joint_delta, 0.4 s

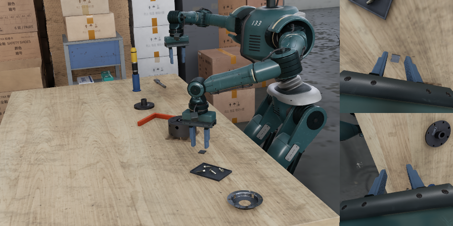R joints 95 72 -84 122 -83 98 -40, 368 -302 203, 0 0 -100, 100 0 0, 46. L joints 84 61 -101 92 -94 74 82, 470 355 43, 0 0 -100, 76 -65 0, 40. Torso joints 341. Base. Camera 894 1738 660, -21 -92 -32, -97 24 -6

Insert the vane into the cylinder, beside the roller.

L490497497498494488503500
